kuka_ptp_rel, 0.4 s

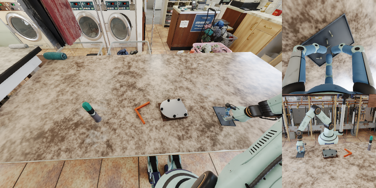R joints 56 31 106 45 33 -26, 318 -411 21, 30 -3 -95, 37 -92 14, 15, tips 0 -16 132, 13 8 132, -14 8 133. Torso joints 155. Base. Camera 57 207 639, 62 -3 -78, -4 -100 0

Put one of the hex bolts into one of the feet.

PTP_REL {A1 -0.56, A2 0.88, A3 0.32, A4 1.33, A5 -1.01, A6 -1.50}
GRIP(15.4)
